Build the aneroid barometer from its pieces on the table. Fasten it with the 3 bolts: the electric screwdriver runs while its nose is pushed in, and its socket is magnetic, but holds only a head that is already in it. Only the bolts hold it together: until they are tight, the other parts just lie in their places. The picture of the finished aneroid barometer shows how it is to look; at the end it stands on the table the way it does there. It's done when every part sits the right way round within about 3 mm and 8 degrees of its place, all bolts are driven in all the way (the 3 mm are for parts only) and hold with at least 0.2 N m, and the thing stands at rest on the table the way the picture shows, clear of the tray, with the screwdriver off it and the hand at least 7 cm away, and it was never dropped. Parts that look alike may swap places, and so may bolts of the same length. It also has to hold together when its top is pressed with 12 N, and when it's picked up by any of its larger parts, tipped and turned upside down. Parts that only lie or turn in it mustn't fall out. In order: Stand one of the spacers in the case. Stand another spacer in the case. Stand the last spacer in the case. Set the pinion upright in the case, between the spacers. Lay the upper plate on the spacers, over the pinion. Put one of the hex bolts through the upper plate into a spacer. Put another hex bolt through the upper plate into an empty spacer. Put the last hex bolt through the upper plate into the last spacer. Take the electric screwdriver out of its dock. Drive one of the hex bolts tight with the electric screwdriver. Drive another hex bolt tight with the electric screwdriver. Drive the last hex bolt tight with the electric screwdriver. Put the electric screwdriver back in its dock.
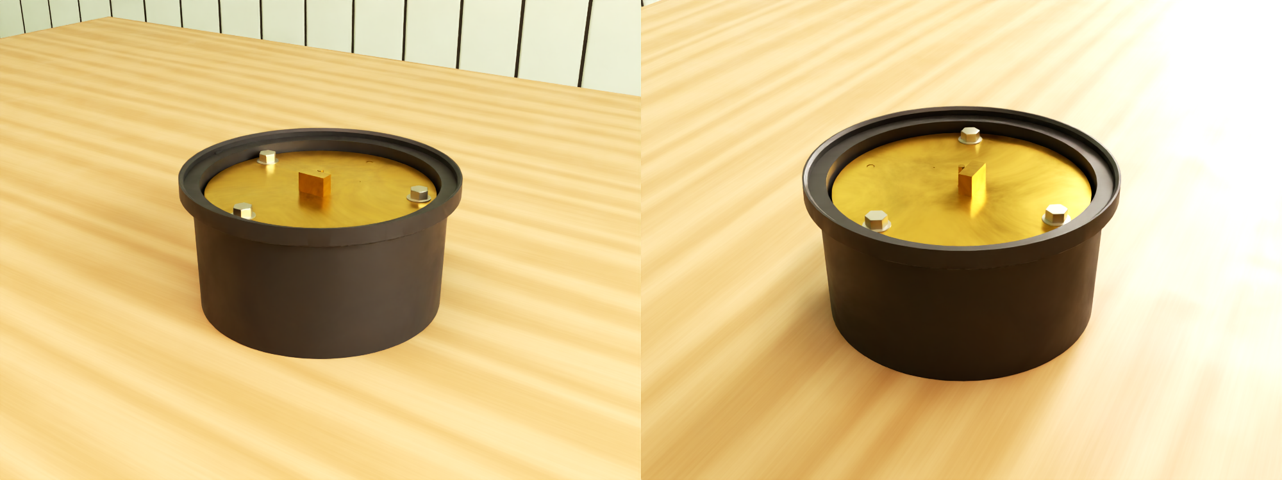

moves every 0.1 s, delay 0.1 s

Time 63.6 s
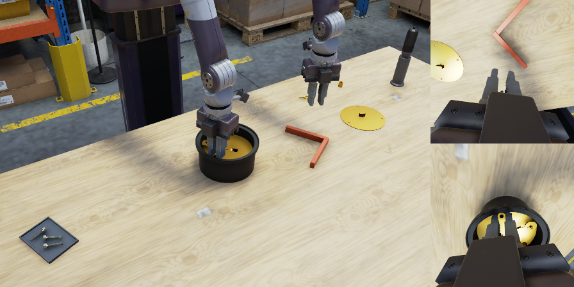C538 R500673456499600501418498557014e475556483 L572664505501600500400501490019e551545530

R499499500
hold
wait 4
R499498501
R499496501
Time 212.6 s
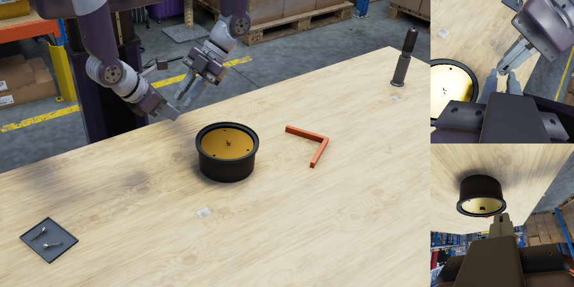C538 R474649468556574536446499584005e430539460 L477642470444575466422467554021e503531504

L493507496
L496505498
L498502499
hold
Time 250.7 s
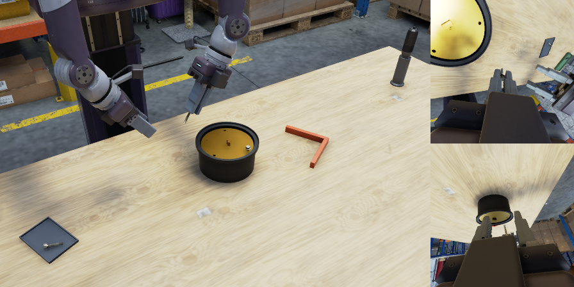C538 R457649451548582531450497587046e419536454 L485646465458587474436451441009e500530502

R464521461495504512500 L514508491512489490500
R465520462494504512500 L515508491511489489500
R466519463494504512500 L515507491511489489500
R467518463494504512500 L515507491510488489500
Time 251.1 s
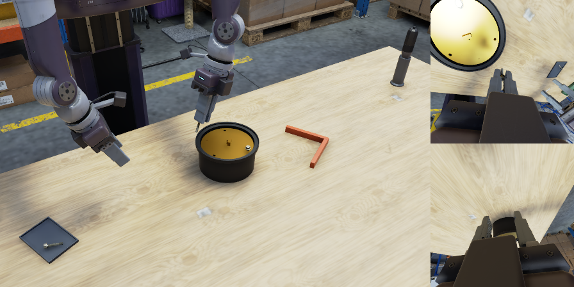C538 R442658434535591523455495589046e412541448 L491650461475595484441471425009e496531498

R468518462494504512500 L514508491510488488500
R468519459493504512500 L512509491509489489500
R466520458493504512500 L512509492508489489500
R466521459493504512500 L510510494506491491500
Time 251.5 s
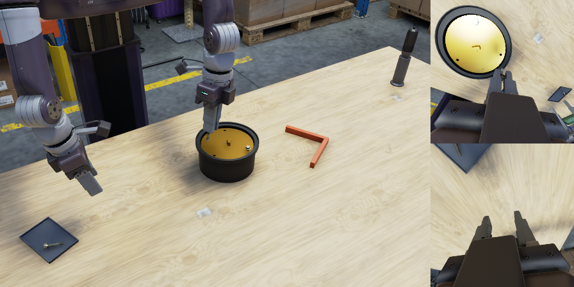C538 R429666418521597514460495592046e408548444 L497653456491599494451490413009e492535495

R467521460493504512500 L508512497505494493500
R471521464493504511500 L505511499503496495500
R475521469494504510500 L502509500
R481520477495503508500 L500505501
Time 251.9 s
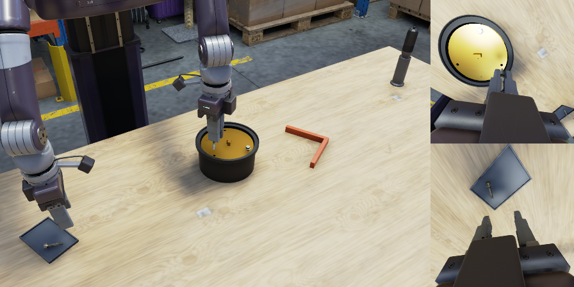C538 R416675402507600506466497594046e403560441 L499658454501600500458500409009e489542492

R486518485496502506500
R492514492
R497510497498501501500
R500505500
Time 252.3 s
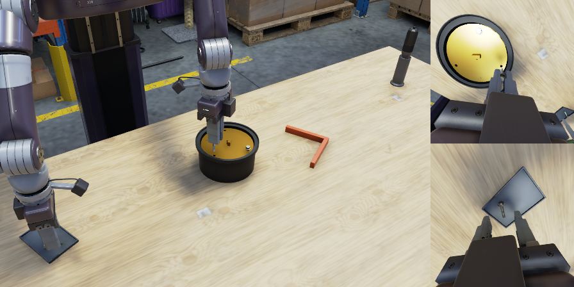C538 R411682396500600502469498595046e402573442 L499659454501600499458500409009e489543492

R501502501
hold
hold
hold
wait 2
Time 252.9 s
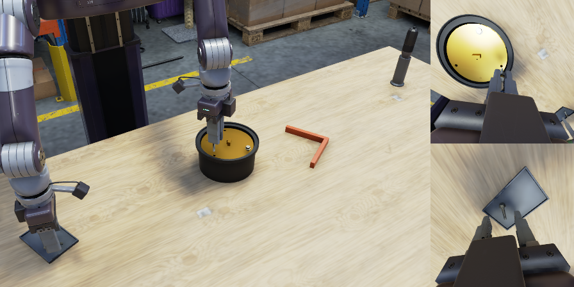C538 R411683396500600501469499595046e402575442 L499659454501600499458500409009e489543492

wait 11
L501500502500497500500
L501502503501490499500
L500504503501484499500
L500505503501482499500
L500504503500481500500
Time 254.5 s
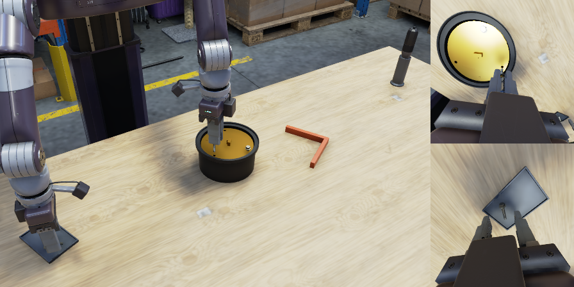C538 R411683396500600501469499595046e402575442 L499660455501600501470501405009e489545492

L501504503500481500500
L501503503499481500500
L500502502500482500500
L500501502500487500500
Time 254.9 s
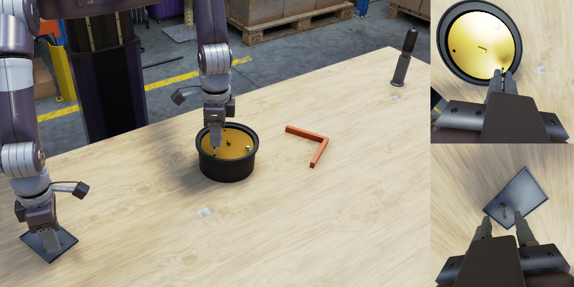C538 R411683396500600501469499595046e402575442 L499662455501600501497501400009e489546491

L500500501500501500500
L500499501499513500500
L500499500500518500500
L500500501500519500500
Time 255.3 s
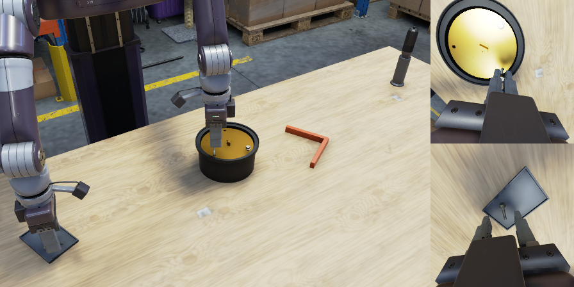C538 R411683396500600501469499595046e402575442 L499663455501600501499501400009e489547491

L500500501500519500500
L500499501500519500500
L500499500500519500500
L500500500500519500500
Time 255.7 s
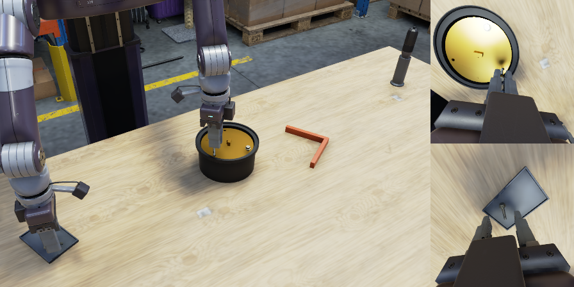C538 R411683396500600501469499595046e402575442 L499663455502600501472502404009e489547491

L499500500500518500500
L499500501500518500500
L500500501500519500500
L500500501500519500500
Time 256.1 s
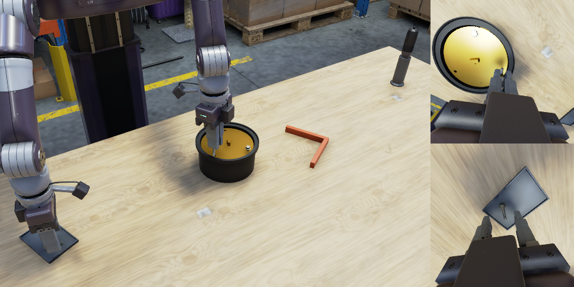C538 R411683396500600501469499595046e402575442 L499663454502600501448502415009e488547491

L500500501500518500500
L499500501500518500500
L499500502500519500500
L500500502500519501500
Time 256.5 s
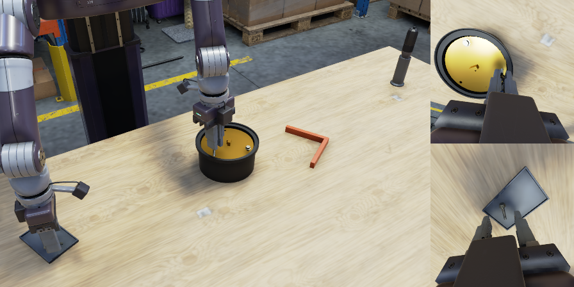C538 R411683396500600501469499595046e402575442 L499664454503600500427502432009e488548491

L500500502500519501500
L500501501500516500500
L499501502500510500500
L499502502500504500500
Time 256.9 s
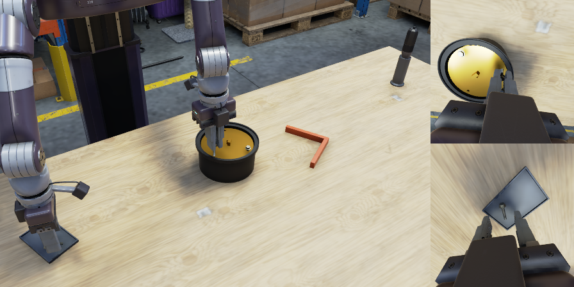C538 R411683396500600501469499595046e402575442 L499664454502600499411502454009e488548491

L500503502
L500504502500497500500
L500505502500490500500
L500505502500484500500
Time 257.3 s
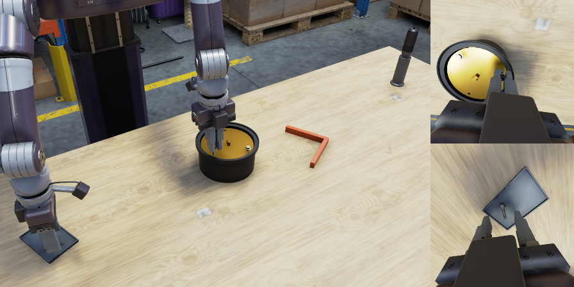C538 R411683395500600501469499595046e402575442 L499666454503600499410502456009e488549491

L500504502500481501500
L500503503500481501500
L501502503500481500500
L501502503500481500500
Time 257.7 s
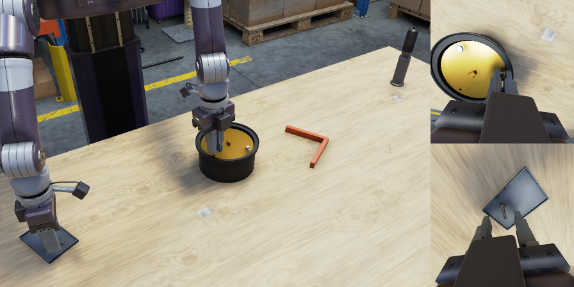C538 R411683396500600501469499595046e402575442 L499668454502600499424501435009e488551491

L501501503501481500500
L501501503501481500500
R500498502 L501501502500481500500
L501502502500484500500
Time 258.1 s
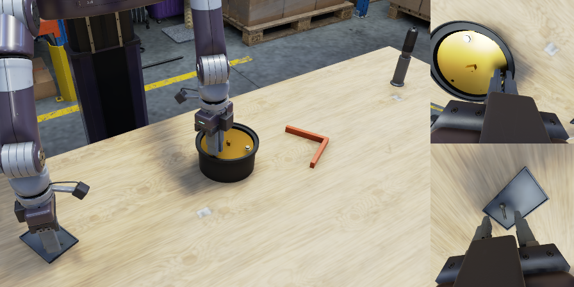C538 R411683395500600501469499595046e402575442 L499668454502600501444502417009e488552491

L501502502500490500500
hold
L500501502500499500500
hold
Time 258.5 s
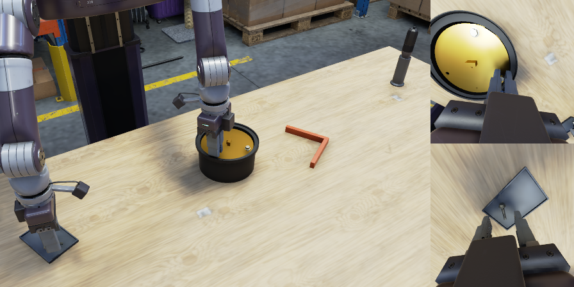C538 R411683396500600501469499595046e402575442 L499669454502600501458501409009e489553491

L500501502
hold
L500501503
L500502503
hold
L500499501500500500500
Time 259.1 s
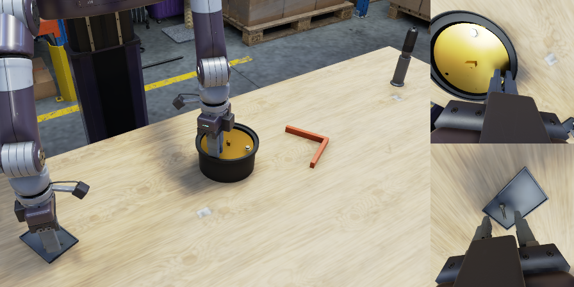C538 R411683396500600501469499595046e402575442 L499670454502600500458501409009e489554491

L500499502
hold
hold
hold
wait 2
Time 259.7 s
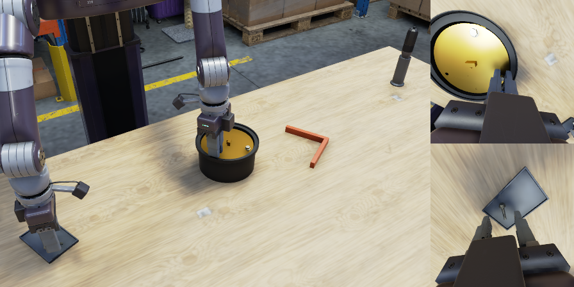C538 R411683396500600501469499595046e402575442 L499670454502600500458501409009e489553491

hold
L500499502500500500514
L500499502501500500505
hold
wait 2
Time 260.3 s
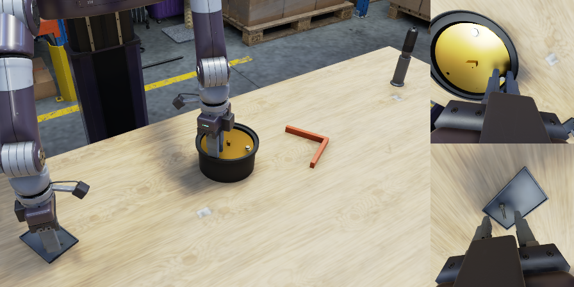C538 R411683396500600501469499595046e402575442 L499670455502600501458502409014e488554491

hold
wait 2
L500497501
L500492501
L501486501
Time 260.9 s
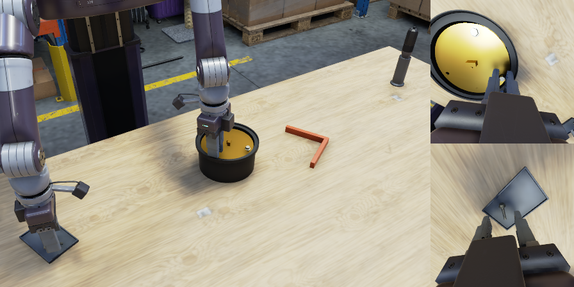C538 R411683396500600501469499595046e402575442 L499670455502600501458502409014e488554491

L502479502
L501477502
L500480501
L500487501
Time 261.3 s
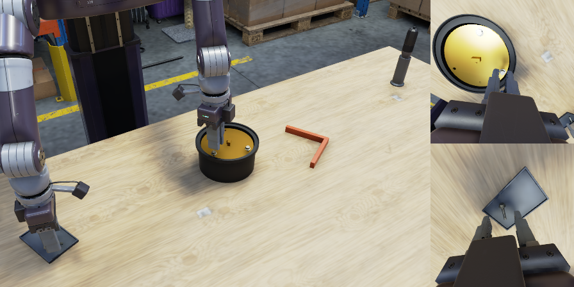C538 R411683396500600501469499595046e402575442 L499662455503600501458502409014e489547491

L500493501
hold
hold
hold
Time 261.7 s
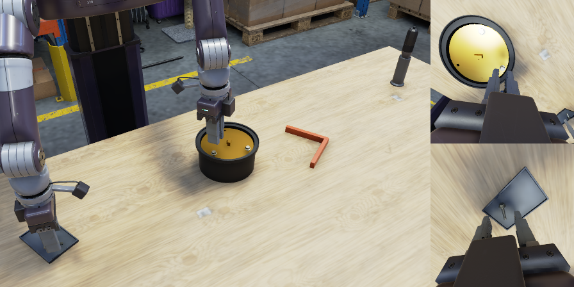C538 R411683396500600501469499595046e402575442 L499659454502600501458502409014e488544492

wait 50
R500499502500500500464
R499501503500499500500
R498503503
R498504502500499501500
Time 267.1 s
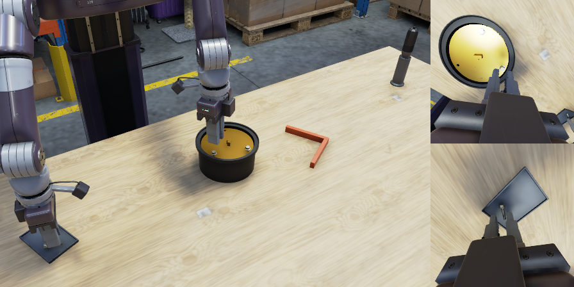C538 R410683396500600501469499595009e401575442 L499659454502600501458502409014e488544492

R499504502499499501500
R500504503499498500500
R500504503
R500503501
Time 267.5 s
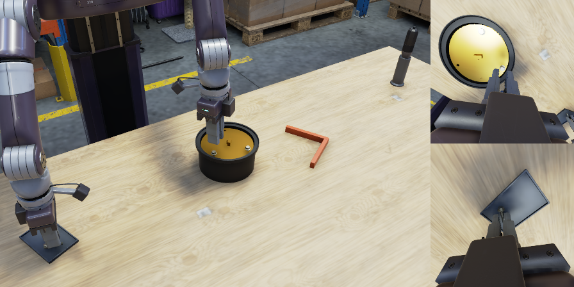C538 R410686396500600501467499594009e401577443 L499659454502600501458502409014e488544492

R500503501
R500504501
R500503501
R500502502
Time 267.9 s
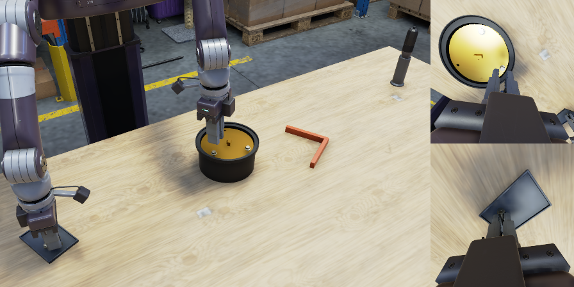C538 R410688396500600501466499594009e401580443 L499659454502600501458502409014e488544492

hold
R500500501
hold
R501500502
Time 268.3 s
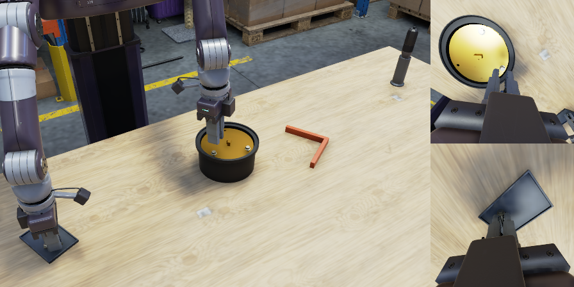C538 R410689396500600501466499594009e401581444 L499659454502600501458502409014e488544492

hold
R500500502
R500498502
hold
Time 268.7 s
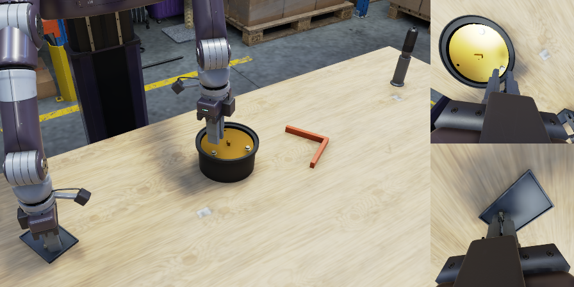C538 R410689396500600501466499594009e401582444 L499659455502600501458502409014e488544492

hold
hold
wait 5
R501499501500500500491
hold
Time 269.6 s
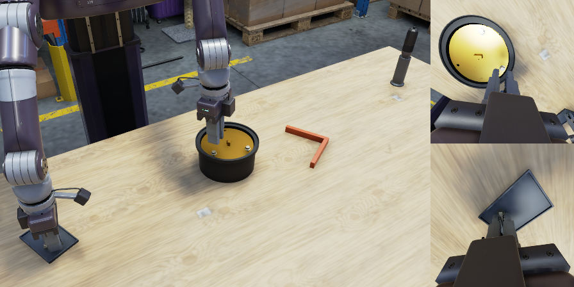C538 R410689396500600501466499594009e401581444 L499659454502600501458502409014e488544492

hold
hold
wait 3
R500498502500500501500
hold
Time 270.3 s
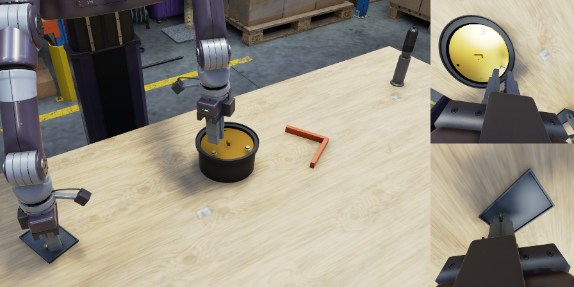C538 R410689396500600501466499594005e401582444 L499659454502600501458502409014e488544492

hold
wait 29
R500497502 L500499501500500500507
R500494502 L499499502
R500489502 L498498502499501501500
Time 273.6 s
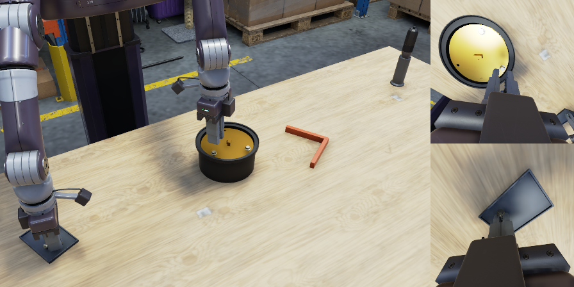C538 R410689396499600501466499594005e401581444 L499659454502600501458502409016e488544492

R500484502500498499500 L498497503498502502500
R502482505500495499500 L498496504498503503500
R506481508501492498500 L497496504498503503500
R509484512501488498500 L497496504497503503500
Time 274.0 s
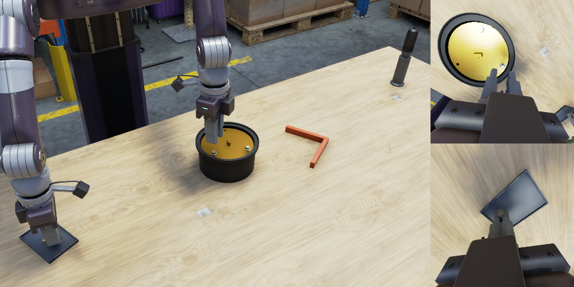C538 R410684397500600501463500593005e401574442 L498658455500600499456500410021e489542492

R511488514501484497500 L497497504497503504500
R513492516501482496500 L497496504497503504500
R514493516501481495500 L496496505498503504500
R514493516501481495500 L496496504498503503500
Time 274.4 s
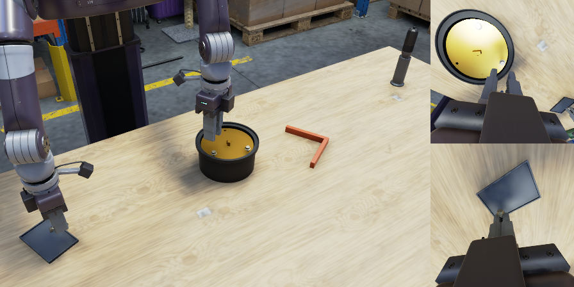C538 R415679402504600502445500583005e403565442 L497657456495600496452494412021e490540493

R513493517501480495500 L496495504498503503500
R512493517501480496500 L496495504498503504500
R511493516501481496500 L497496504497503504500
R511492515501481495500 L497497504497503504500
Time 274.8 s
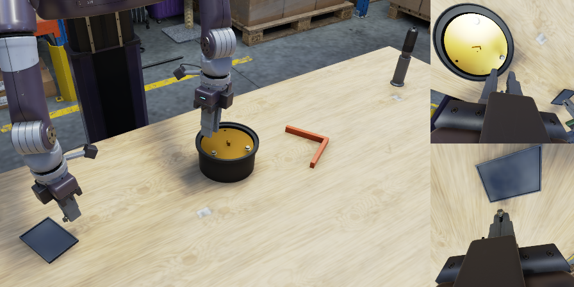C538 R420677408510599505423504564005e405561442 L495656457490599493449489415021e491538494

R512492515501481495500 L496496505497504503500
R513492515500481495500 L496496504497504503500
R514493516499481495500 L497496504497503503500
R514494516498481495500 L497496504498503504500
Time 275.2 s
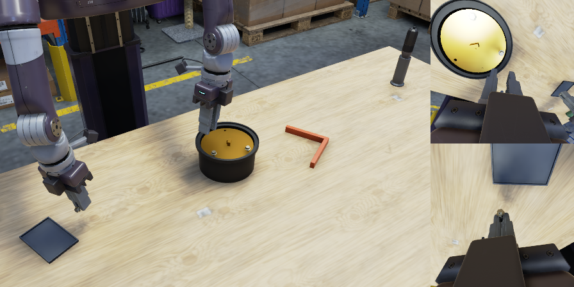C538 R425674414515598510409510541005e407557443 L494654459486598490445483418021e492536495

R513494515498481494500 L497495504497503503500
R513493513498481494500 L496495504497503503500
R513492515498481494500 L495496505497503503500
R513492517498481494500 L495496505497503504500
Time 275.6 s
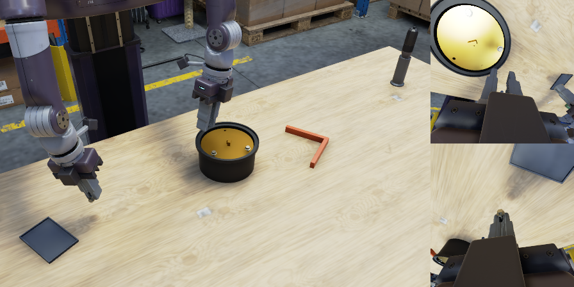C538 R431672420520597511403518515005e409554445 L492653460481597487442478421021e494534497

R513492516498481493500 L496496504497503503500
R513492515498481493500 L496496504497503503500
R513493515498481494500 L496496504497503503500
R513493514498481494500 L496495504497503504500
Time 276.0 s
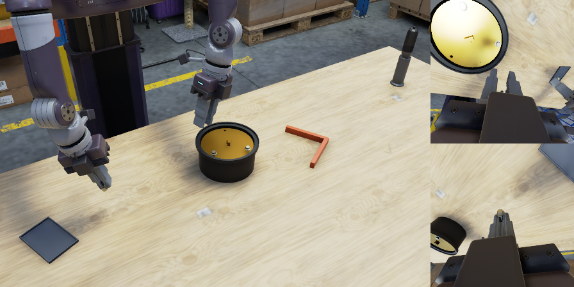C538 R436669426526596515405528488005e411551447 L491652461476596484440472425021e495533498

R513493514498482494500 L496495504497503504500
R513492515497482493500 L496496504497503503500
R513492516496482493500 L496496505497503503500
R512492516496482492500 L496495505497503503500
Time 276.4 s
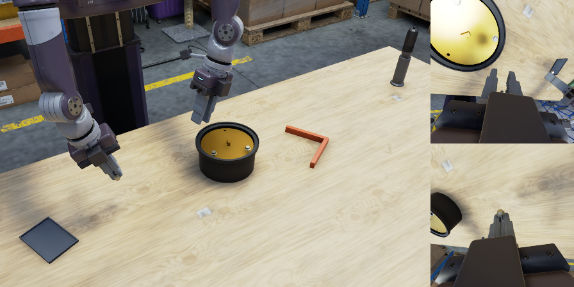C538 R442666431530594519414535462005e413549449 L489650462471594481438466429021e496532499

R512492515496482492500 L496496505497503503500
R513492515495482492500 L496495504496503503500
R512493516495482492500 L496495504496503503500
R512493517495483492500 L496495504497503503500
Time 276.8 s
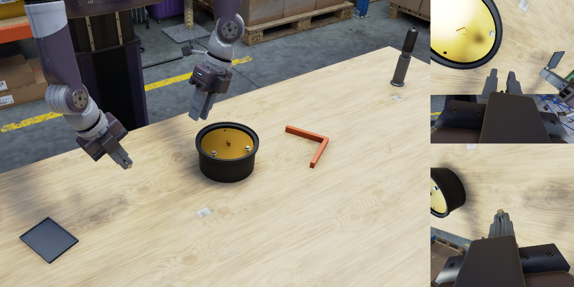C538 R447663437535591521432540439005e415547452 L487649464466591478437460433021e497532501

R513493516495483492500 L496495504497503503500
R513493515495482492500 L496496504497503503500
R513493515495482492500 L496496505496503503500
R512492516495483492500 L496495504496503502500
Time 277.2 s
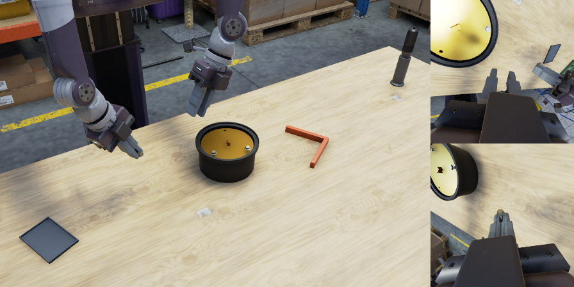C538 R452661444540589524454542422005e417546455 L486647465461589476436455438021e498531503

R511492517495483492500 L496496505497503502500
R511493516494483492500 L496496505497503503500
R513493515493483491500 L496495504496503503500
R514493515493484491500 L497495503496503503500
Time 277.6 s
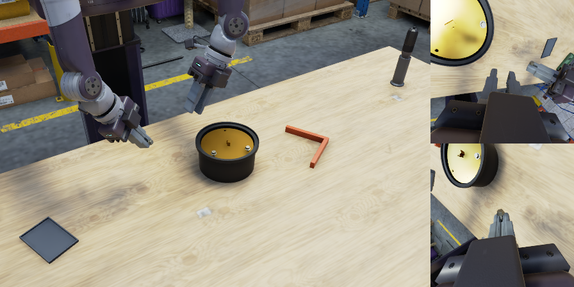C538 R457658450544586527480539410005e418545459 L484646467457586473435450443021e499531504

R514492514493484491500 L496495504496502503500
R513492514493484490500 L496495504496502503500
R512492514493484490500 L495495504496503502500
R511492515492485490500 L495496505496503502500
